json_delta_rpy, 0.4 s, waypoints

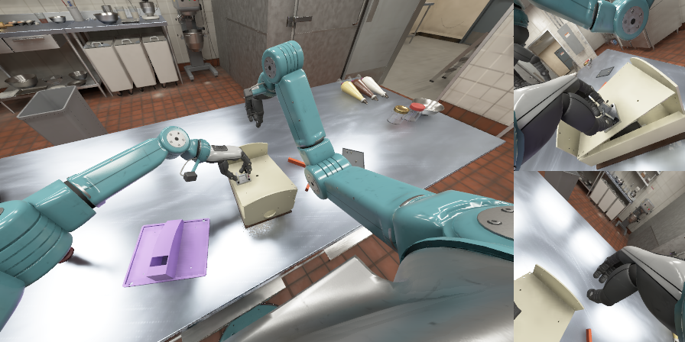R 609 -261 244, 0 0 -100, 100 -1 0, 25, tips 15 27 124, 21 67 125, 4 67 125. L 502 -154 138, -13 -27 -95, -4 96 -27, 21, tips 16 -26 124, 21 -71 126, 4 -54 119. Base. Head -27 48. Camera 155 -36 558, 59 -30 -75, -45 -89 0

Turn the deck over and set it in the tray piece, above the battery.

{"right": {"position": {"x": -0.5, "y": 0.1, "z": 0.7}, "rotation": {"roll": 0.0, "pitch": -0.1, "yaw": 0.0}, "grip": 0.27, "thumb": {"thumb_x": 0.1, "thumb_y": -0.1, "thumb_z": 0.0}, "middle": {"middle_x": 0.0, "middle_y": -0.5, "middle_z": 0.2}}, "left": {"position": {"x": -4.7, "y": 0.2, "z": -15.4}, "rotation": {"roll": -1.6, "pitch": -8.2, "yaw": 0.1}, "grip": 0.07, "thumb": {"thumb_x": 6.1, "thumb_y": -33.9, "thumb_z": -13.9}, "index": {"index_x": -1.6, "index_y": 34.6, "index_z": -15.7}, "middle": {"middle_x": -0.1, "middle_y": -1.1, "middle_z": 1.2}}, "base": {"forward": 0.0, "left": 0.2, "turn_left": 0.0}, "head": {"pan": 0.1, "tilt": -0.2}}
